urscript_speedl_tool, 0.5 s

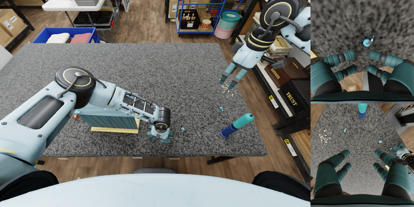R 289 349 329, 0 100 0, -71 0 -71, 56, tips 18 -36 131, 19 36 131, -19 36 131, -19 -36 131. L 22 664 196, -2 100 -5, 94 0 -34, 23, tips 19 20 109, 19 -20 109, -19 -20 109, -19 20 109. Base. Head 0 58. Camera 1448, 0 85 53, 100 0 0

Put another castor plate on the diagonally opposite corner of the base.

speedl(in_tool([0.000, 0.000, 0.000, 0.00, 0.00, 0.00]), a=5) # right
rq_move(126) # right
set_thumb([0.000, 0.000, 0.000]) # right
set_index([0.000, 0.000, 0.000]) # right
set_middle([0.000, 0.000, 0.000]) # right
set_ring([0.000, 0.000, 0.000]) # right
speedl(in_tool([0.028, 0.001, 0.028, -0.01, 0.02, 0.00]), a=5) # left
rq_move(202) # left
set_thumb([0.000, 0.000, 0.000]) # left
set_index([0.000, 0.000, 0.000]) # left
set_middle([0.000, 0.000, 0.000]) # left
set_ring([0.000, 0.000, 0.000]) # left
set_base([0.000, 0.000, 0.000])
set_head([0.00, 0.00])
